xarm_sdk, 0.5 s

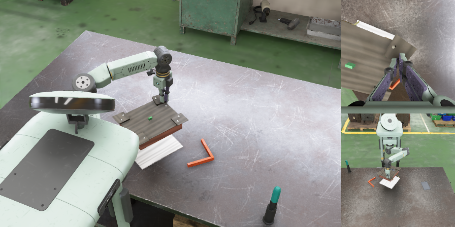R 749 -18 211, -1 1 -100, 98 -19 -1, 4. Base. Camera -530 -610 1448, 67 29 -69, 39 -92 -1
arm.set_servo_cartesian([749.5, -17.8, 211.4, -179.5, -0.6, 79.3])
arm.set_gripper_position(29)
base.move(0.0, 0.0, 0.0)

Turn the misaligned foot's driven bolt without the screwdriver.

arm.set_servo_cartesian([749.3, -17.7, 211.3, -179.5, -0.6, 79.3])
arm.set_gripper_position(3)
base.move(-0.1, -0.1, 0.0)
